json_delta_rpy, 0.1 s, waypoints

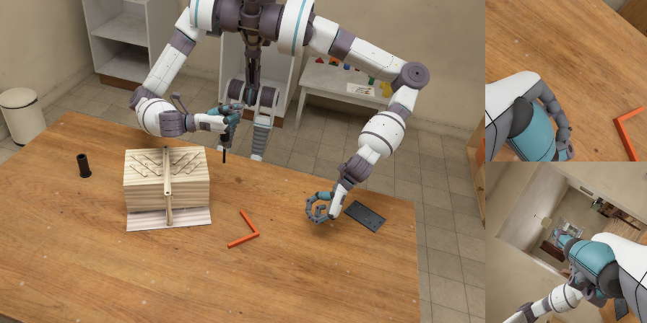R 517 116 427, -78 61 11, 62 78 8, 0, tips 85 117 98, 32 52 84, 7 45 70. L 565 414 79, 9 -83 -55, -74 -43 52, 0, tips 24 -50 132, 28 -66 135, 9 -56 78. Base. Camera 1587 381 1150, -74 -17 -65, -29 95 8

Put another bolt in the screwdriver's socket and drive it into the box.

{"right": {"position": {"x": 8.0, "y": 75.7, "z": 10.0}, "rotation": {"roll": -0.5, "pitch": -0.4, "yaw": 1.3}, "thumb": {"thumb_x": -1.2, "thumb_y": 0.4, "thumb_z": 0.6}, "index": {"index_x": 0.3, "index_y": 1.1, "index_z": -4.1}, "middle": {"middle_x": 0.1, "middle_y": 4.4, "middle_z": -2.5}}, "left": {"position": {"x": 21.4, "y": -35.3, "z": 30.0}, "rotation": {"roll": -11.2, "pitch": -8.0, "yaw": -1.7}, "grip": 0.01, "thumb": {"thumb_x": 0.0, "thumb_y": -2.1, "thumb_z": -1.7}, "index": {"index_x": 0.1, "index_y": 2.2, "index_z": -1.2}, "middle": {"middle_x": 0.0, "middle_y": 0.2, "middle_z": 0.6}}, "base": {"forward": 0.0, "left": 0.6, "turn_left": 0.0}}
